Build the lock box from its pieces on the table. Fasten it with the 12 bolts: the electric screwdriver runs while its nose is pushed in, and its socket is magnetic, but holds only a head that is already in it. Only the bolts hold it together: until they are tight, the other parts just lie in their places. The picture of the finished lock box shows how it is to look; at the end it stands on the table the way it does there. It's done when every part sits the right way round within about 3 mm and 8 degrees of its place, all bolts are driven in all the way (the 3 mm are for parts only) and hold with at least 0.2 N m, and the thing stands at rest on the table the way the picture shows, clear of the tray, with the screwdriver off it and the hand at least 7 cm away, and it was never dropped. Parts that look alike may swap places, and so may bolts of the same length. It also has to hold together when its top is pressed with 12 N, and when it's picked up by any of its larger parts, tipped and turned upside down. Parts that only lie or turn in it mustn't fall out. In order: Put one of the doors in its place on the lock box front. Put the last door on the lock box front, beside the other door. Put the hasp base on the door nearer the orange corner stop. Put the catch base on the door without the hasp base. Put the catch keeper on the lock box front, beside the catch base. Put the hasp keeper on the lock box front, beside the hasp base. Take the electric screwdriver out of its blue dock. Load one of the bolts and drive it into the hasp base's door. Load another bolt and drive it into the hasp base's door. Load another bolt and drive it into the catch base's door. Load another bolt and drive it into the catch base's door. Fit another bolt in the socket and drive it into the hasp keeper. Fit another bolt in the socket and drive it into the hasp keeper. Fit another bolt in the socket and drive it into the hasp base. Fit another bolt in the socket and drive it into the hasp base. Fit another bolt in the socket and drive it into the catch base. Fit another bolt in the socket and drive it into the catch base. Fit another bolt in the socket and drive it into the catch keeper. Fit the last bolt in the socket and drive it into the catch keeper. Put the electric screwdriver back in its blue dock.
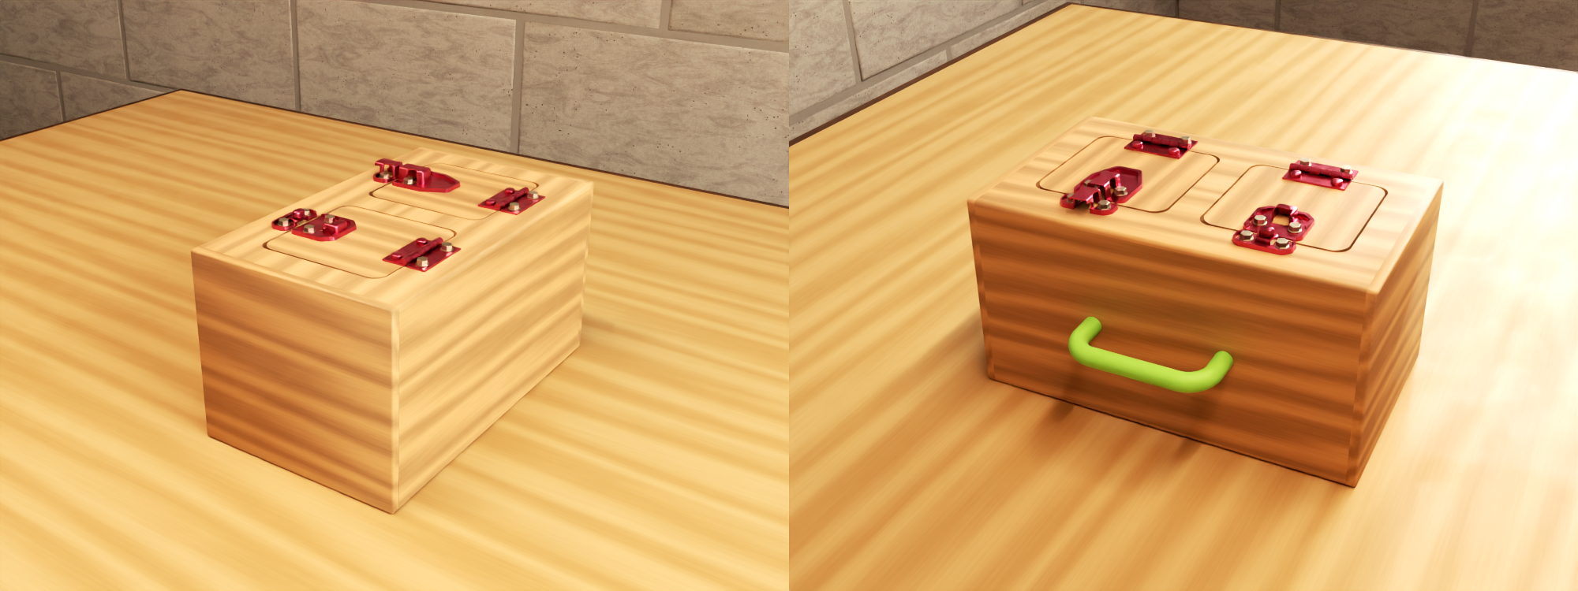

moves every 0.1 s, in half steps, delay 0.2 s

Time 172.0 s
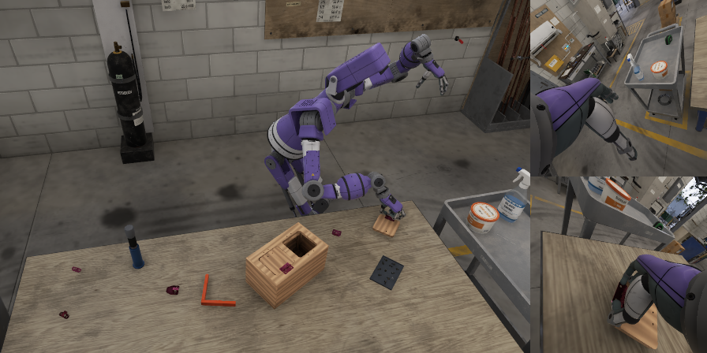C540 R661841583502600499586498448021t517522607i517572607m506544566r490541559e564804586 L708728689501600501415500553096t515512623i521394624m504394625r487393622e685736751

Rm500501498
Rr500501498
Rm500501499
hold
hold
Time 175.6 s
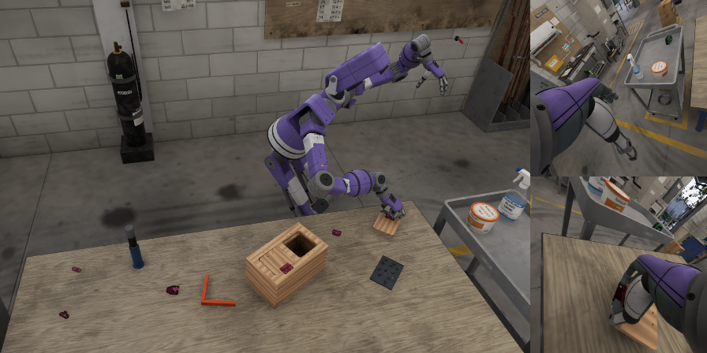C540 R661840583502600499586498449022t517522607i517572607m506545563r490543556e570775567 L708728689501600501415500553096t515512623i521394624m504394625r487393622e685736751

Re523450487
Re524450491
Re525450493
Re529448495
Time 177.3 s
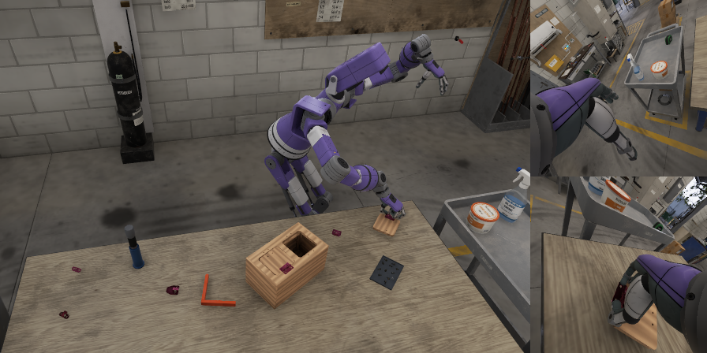C540 R661840583501600499586498449022t517522607i517572607m506545563r490543556e580756564 L708728689501600501415500553096t515512623i521394624m504394625r487393622e685735751

R494482496500502500500t500504499i500496499r500499501
R489472494500506500500m500499502
R482462491500508500500r500499501e480476494
R476454487500512500500r500500501
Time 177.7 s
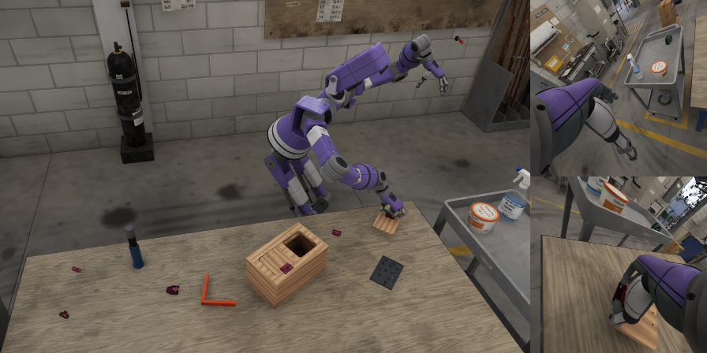C540 R659836582502600499585498447021t517522607i517572608m506544564r490542557e577754563 L709728689501600501415500553096t515512623i521394624m504394625r487393622e685735751

R469446481500516500500m500500501
R466442478500518500500r500500501
R462440476501518502500
R462438476501520502500e455472499
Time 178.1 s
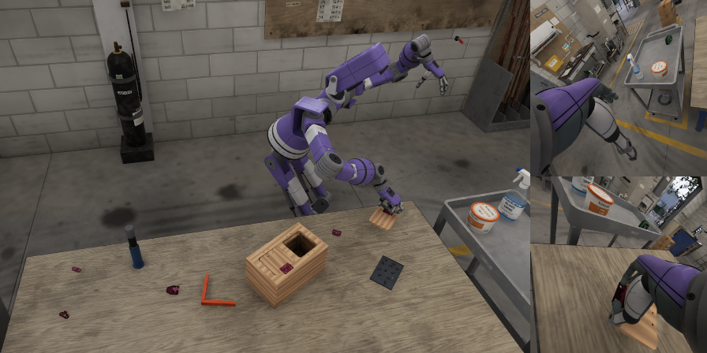C540 R653825578502600499578498438021t517522607i517572608m506544565r490542558e569749562 L708728689501600501415500553096t515512623i521394624m504394625r487393622e685736751

R460438477500520500500 Le500500500
R460440477498520501500
R459442477499520503500m500500501
R461440478500520500500
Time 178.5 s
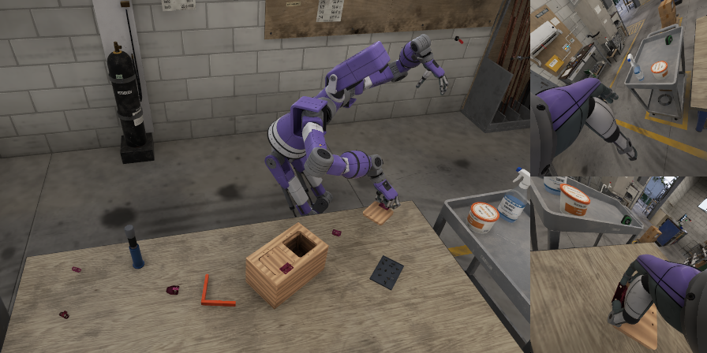C540 R644812573502600499568498427021t517522607i517572608m506544565r490542558e559744562 L709728689501600501415500553096t515512623i521394624m504394625r487393622e685736751

R461438478500520500500
R460438477501520502500
R460440477501520502500
R461440478500520500500
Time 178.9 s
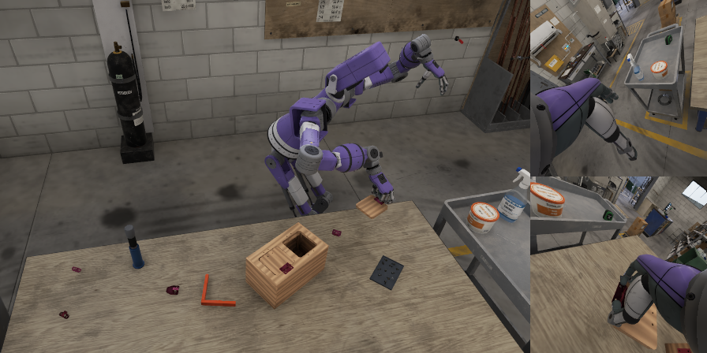C540 R635798568502600499556498417021t517522607i517572608m506544566r490542558e549742563 L708728689501600501415500553096t515512623i521394624m504394625r487393622e685736751

R460442477498520501500
R458448476499520503500
R454456473501520502500
R449464471500520500500
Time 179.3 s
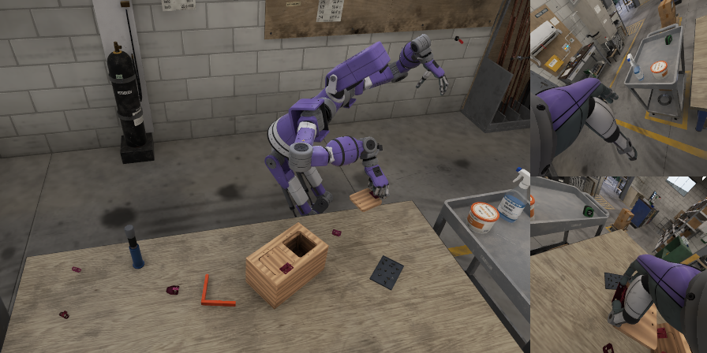C540 R626786563502600498543498410021t517522607i517572608m506544566r490542558e541741565 L708728689501600501415500553096t515512623i521394624m504394625r487393622e685736751

R445476468500520500500
R442486465500520500500
R436492462500520500500e452526520
R433498461498520501500
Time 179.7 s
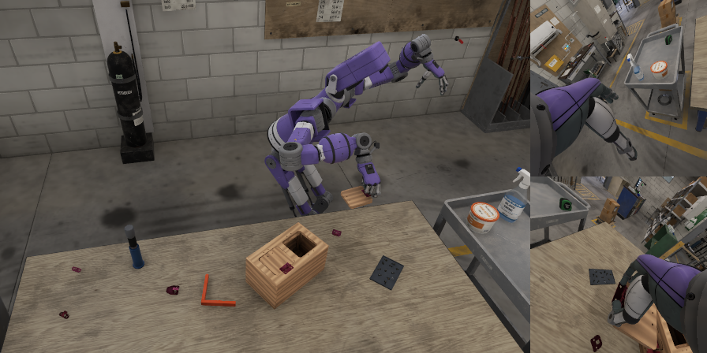C540 R615780556502600499529498404021t517522607i517572608m506544566r490542558e532743568 L708728689501600501415500553096t515512623i521394624m504394625r487393622e685736751

R433498461498522501500e456530523
R433498461501522502500 Le497494504
R434500462501520502500e461528525
R434498462498520501500
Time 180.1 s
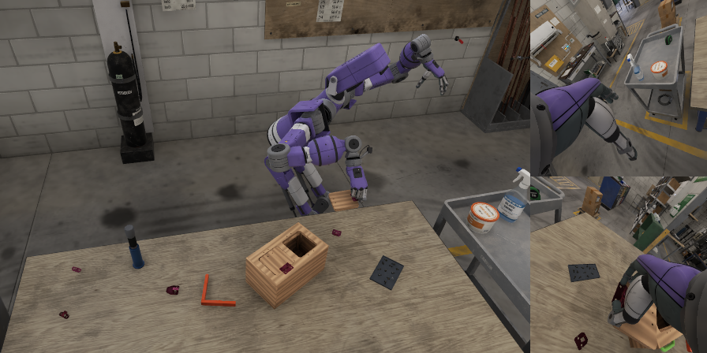C540 R600780547502600499513498401021t517522607i517572608m506544566r490542558e521749574 L708728689501600501415500553096t515512623i521394624m504394625r487393622e685736751

R431500461498520501500
R434500462500520500500
R434500462500520500500
R434500462500520500500
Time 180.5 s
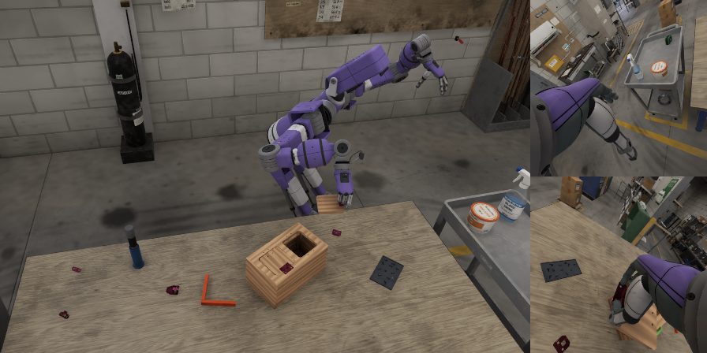C540 R586780539502600498498498400021t517522607i517572608m506544566r490542558e513754580 L708728689501600501415500553096t515512623i521394624m504394625r487393622e685736751

R434500462498520501500e478516524
R434500462499522503500
R436500462500520500500
R434500462500520500500
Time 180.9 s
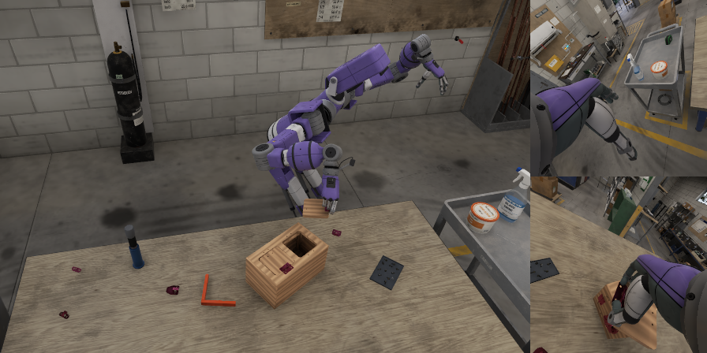C540 R571780531502600497483498401021t517522607i517572608m506544566r490542558e508757585 L708728689501600501415500553096t515512623i521394624m504394625r487393622e685736751

R434500462498520501500e489512514
R433502461498520501500
R434506462500520500500
R435508464500522500500
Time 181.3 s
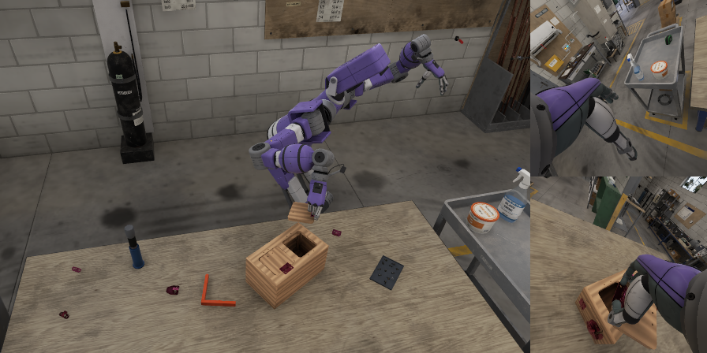C540 R557780522502600497469498405021t517522607i517572608m506544566r490542558e505759588 L708728689501600501415500553096t515512623i521394624m504394625r487393622e685736751

R435514464498522501500
R437520463498520501500e496506506
R441524463500520500500
R439528464501520502500
